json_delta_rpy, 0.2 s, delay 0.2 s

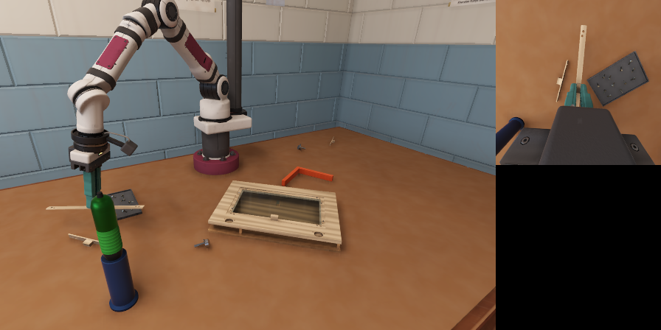R 218 -416 83, -9 -15 -98, -81 59 -1, 7. Camera 873 -397 426, -78 48 -40, 52 86 2

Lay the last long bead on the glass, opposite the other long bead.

{"arm": {"position": {"x": 24.1, "y": 36.7, "z": 2.8}, "rotation": {"roll": 0.4, "pitch": 0.4, "yaw": -0.8}, "grip": 0.00}}
